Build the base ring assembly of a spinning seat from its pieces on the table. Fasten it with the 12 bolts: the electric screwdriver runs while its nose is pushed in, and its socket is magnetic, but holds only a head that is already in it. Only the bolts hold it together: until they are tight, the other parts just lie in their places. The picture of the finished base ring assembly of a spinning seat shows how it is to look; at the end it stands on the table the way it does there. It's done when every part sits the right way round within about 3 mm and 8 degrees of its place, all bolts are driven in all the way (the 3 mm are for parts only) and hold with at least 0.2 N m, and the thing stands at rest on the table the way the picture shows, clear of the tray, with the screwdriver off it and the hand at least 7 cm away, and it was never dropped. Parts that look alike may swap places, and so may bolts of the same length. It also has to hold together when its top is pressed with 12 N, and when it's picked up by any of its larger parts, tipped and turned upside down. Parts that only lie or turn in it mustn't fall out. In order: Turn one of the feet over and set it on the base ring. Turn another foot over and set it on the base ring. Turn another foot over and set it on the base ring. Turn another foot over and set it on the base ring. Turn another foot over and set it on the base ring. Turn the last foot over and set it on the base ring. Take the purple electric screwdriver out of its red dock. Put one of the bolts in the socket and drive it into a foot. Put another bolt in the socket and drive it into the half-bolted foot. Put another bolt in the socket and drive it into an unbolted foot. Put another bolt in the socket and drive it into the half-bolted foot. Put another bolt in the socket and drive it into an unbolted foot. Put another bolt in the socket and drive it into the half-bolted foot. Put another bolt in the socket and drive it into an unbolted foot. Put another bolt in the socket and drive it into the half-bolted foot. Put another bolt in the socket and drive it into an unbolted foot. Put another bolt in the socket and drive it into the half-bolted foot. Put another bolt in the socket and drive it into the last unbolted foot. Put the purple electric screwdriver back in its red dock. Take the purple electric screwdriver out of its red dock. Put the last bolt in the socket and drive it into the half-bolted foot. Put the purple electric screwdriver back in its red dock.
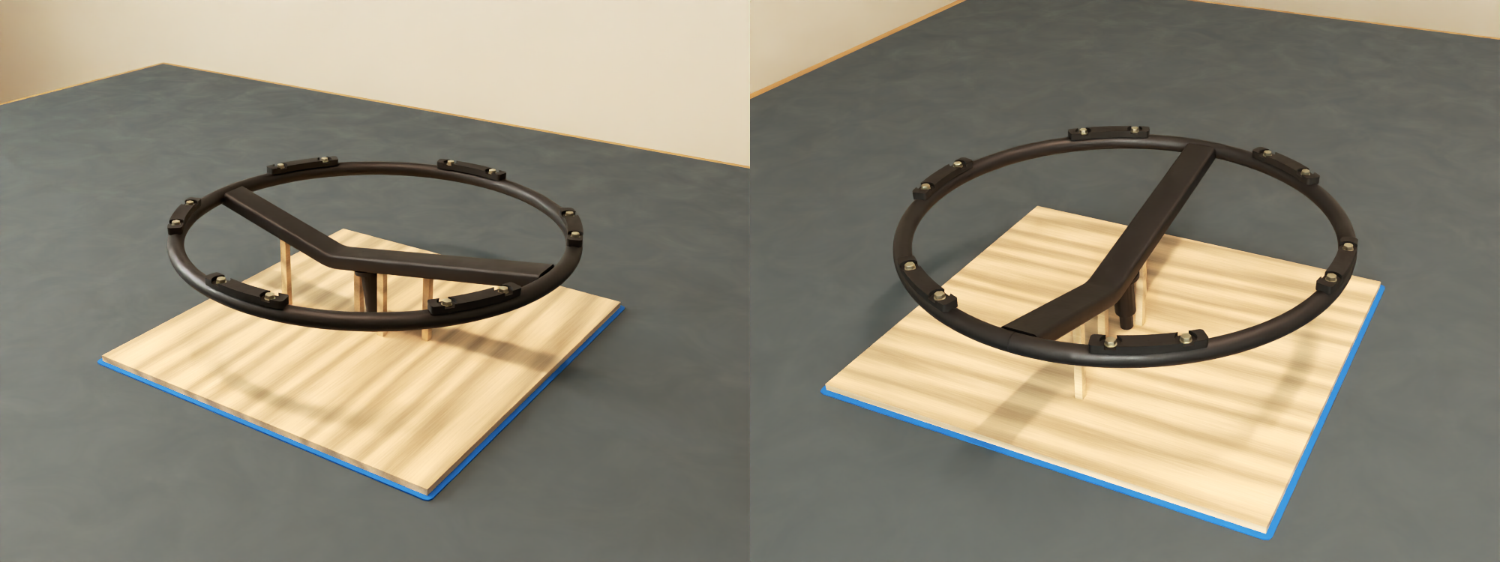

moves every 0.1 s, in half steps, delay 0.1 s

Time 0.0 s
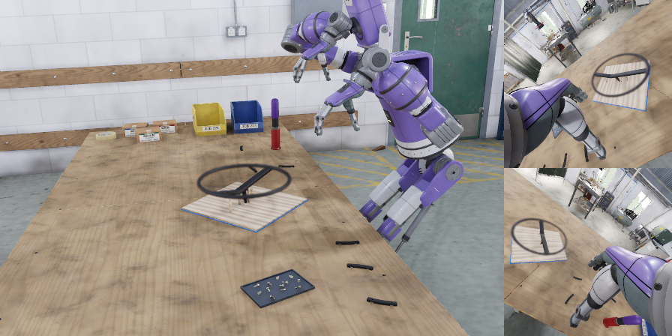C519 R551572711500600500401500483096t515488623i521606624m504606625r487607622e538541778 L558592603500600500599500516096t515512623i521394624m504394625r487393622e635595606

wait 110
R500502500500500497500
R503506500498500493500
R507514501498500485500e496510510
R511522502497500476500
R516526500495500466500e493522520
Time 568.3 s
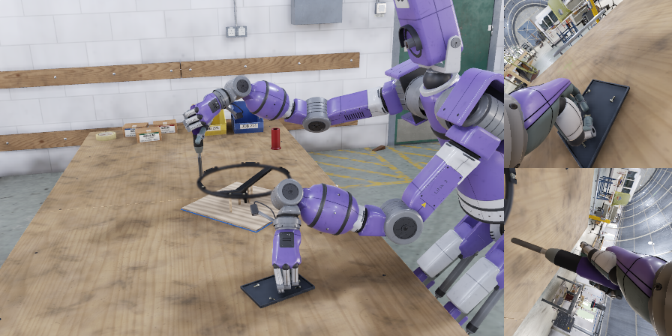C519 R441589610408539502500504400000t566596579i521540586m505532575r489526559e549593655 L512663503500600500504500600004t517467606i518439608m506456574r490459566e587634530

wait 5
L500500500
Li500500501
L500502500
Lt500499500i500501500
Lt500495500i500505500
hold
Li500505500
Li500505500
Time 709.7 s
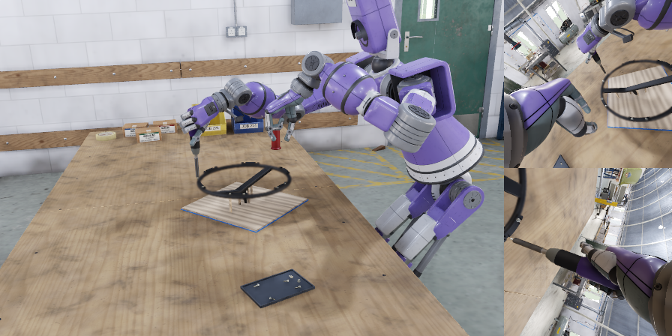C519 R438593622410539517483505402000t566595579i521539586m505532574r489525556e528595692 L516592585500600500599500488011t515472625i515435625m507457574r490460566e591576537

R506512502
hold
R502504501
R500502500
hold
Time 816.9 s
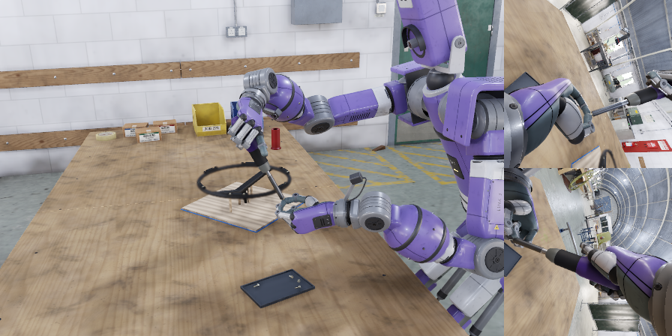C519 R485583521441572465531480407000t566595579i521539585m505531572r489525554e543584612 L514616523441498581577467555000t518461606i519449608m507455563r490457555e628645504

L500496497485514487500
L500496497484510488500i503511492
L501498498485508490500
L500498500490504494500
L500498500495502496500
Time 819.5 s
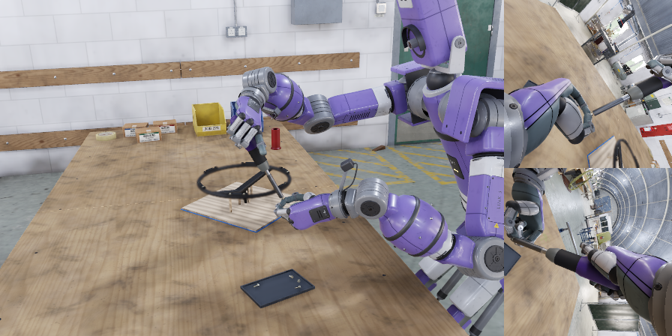C519 R485583521441572465531480407000t565595579i521539585m505531572r489525554e543583612 L514616523448514585578466553000t518461606i519449608m507455563r490457555e623640495

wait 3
L503502500505498504500
L503508500513494509500i502511493
L506512500521492513500
L506514500522492514500
L506514500521490516500
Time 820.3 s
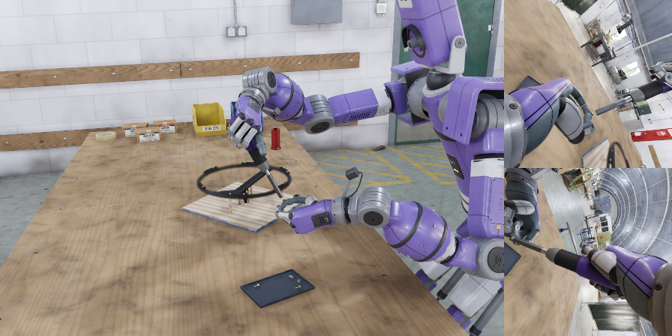C519 R485583521441573465531480407000t565595579i521539585m505531572r489525554e543583612 L515617523444500583578465552000t518461607i520449608m507455563r490457555e629644501

L506512500518490513500
L504508501512494508500
L502504501
L500502500502500501500
hold
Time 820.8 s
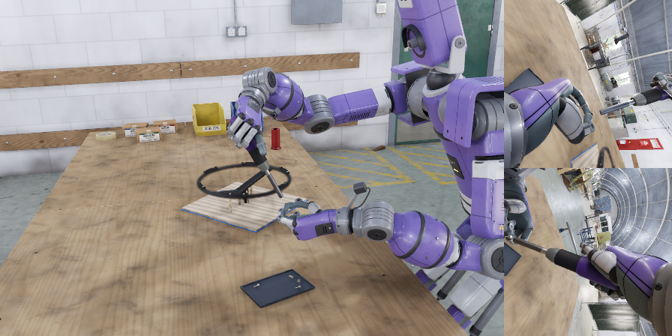C519 R485583521441573465531480407000t565595579i521539585m505531572r489525554e543583612 L516619523441488580578466553000t518461607i520449608m507455563r490457555e632646506

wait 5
L499498502
L497492503
L493488505
L492486503
L493488502
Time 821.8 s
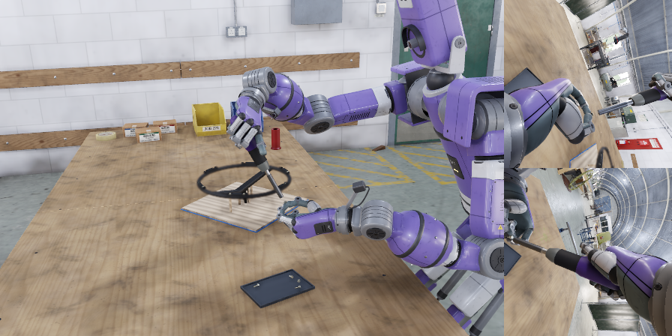C519 R485583521441573465531480407000t565595579i521539585m505531572r489525554e543583612 L515617523441488580578466553000t518461607i520449608m507455563r490457555e630646506

L494488500
L497490500
L500492500
hold
hold
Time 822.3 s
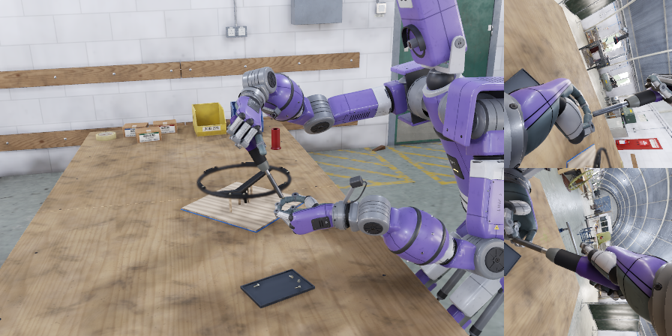C519 R485583521441573465531480407000t565595579i521539585m505531572r489525554e543583612 L514615523441489580578466553000t518461607i520449608m507455563r490457555e629646506

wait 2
Lt502487491
hold
L497500503
L496502507500498500500
L498502506494490500500
L500500503490482502500e505510534
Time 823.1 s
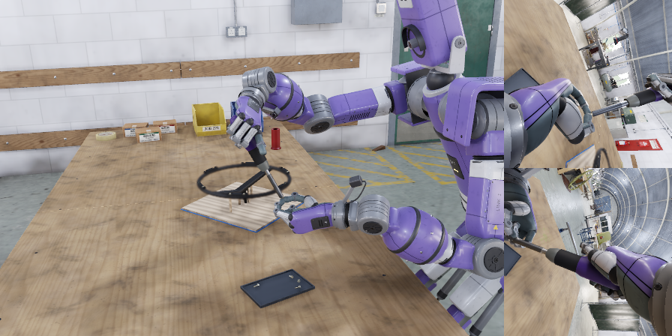C519 R485583521441573465531480407000t565595579i521539585m505531572r489525554e543583612 L513615524439489578576467555000t518461607i520449608m507455563r490457555e629646508

L502498501487476502500e508510539
L502498501485474502500e508510542
L502498501485472502500e507510546
L502500501485474502500e506508545
L502500501489484498500e503504521
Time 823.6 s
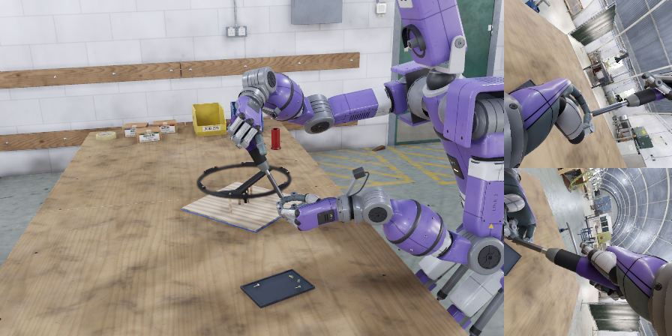C519 R485583521441573465531481407000t565595579i521539585m505531572r489525554e543583612 L513615523423497563562477575000t518461607i520449608m507455563r490457555e631649519

L501498498490494494500e495498488
L501498498491504486500e490492451
L501498498490510484500
L501498498487512481500
L501498498486510482500
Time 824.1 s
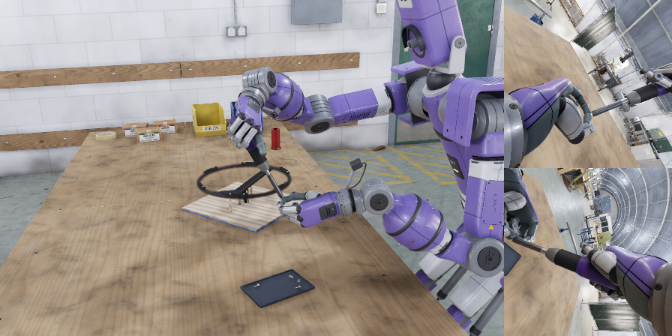C519 R485583521441573465531480407000t565595579i521539585m505531572r489525554e543583612 L513616523425511565562477575000t518461607i520449608m507455563r490457555e628647510

L501498498488506484500
L501498498492504488500
L501496498495502493500
hold
hold
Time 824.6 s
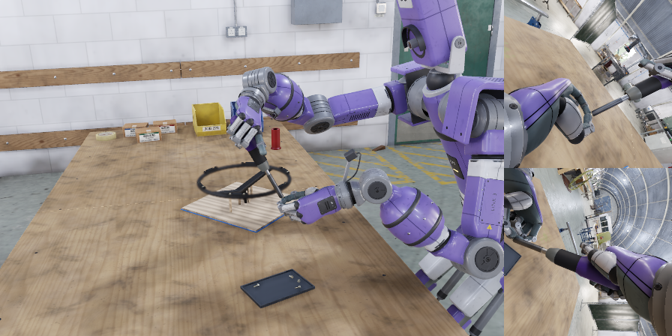C519 R485583521441573465531480407000t565595579i521539585m505531572r489525554e543583612 L514616523428522566562476575000t518461607i520449608m507455563r490457555e624645505

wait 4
R499496502
hold
hold
hold
R500496500
hold
R500494500
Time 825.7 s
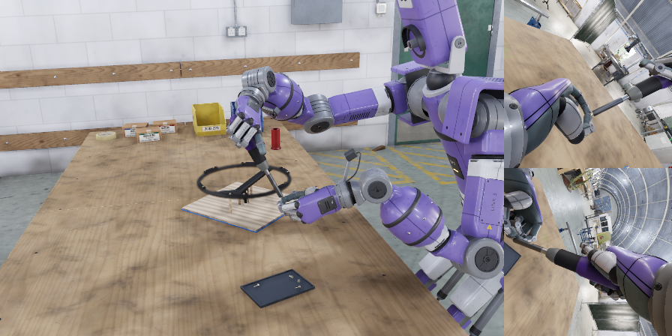C519 R484582521441573465531480407000t565595579i521539585m505531572r489525554e543583612 L514615523428522566562476575000t518461607i520449608m507455563r490457555e624645505

hold
hold
R500498500
hold
R500496500
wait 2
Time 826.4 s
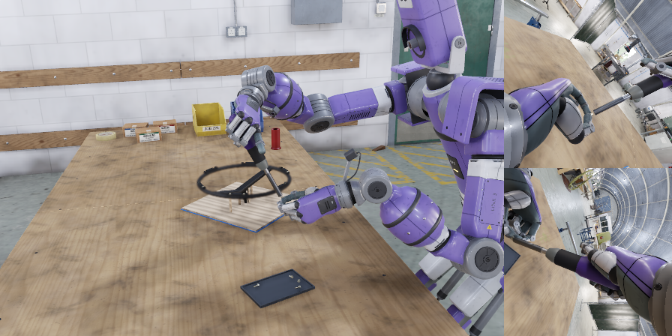C519 R484582521441573465531480407000t565595579i521539585m505531572r489525554e543582611 L514615523428522566562476575000t518461607i520449608m507455563r490457555e624645505

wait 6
R499496502
R495486503
R490476505
R488470508
R488472519502498501500 L502502501t503487491
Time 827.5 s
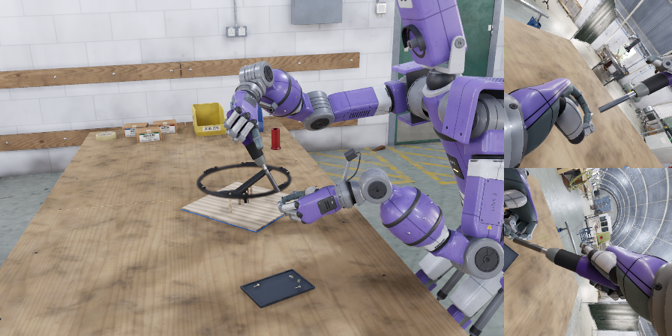C519 R482578522441573465531480407000t565595579i521539585m505531572r489525554e543579610 L514615523428522566562476575000t518461607i520449608m507455563r490457555e624645505

R496480544502496507500e494496540
R502492571501494511500
R509502593501492514500
R509506601502492515500 Li502510494
R511506606502492515500
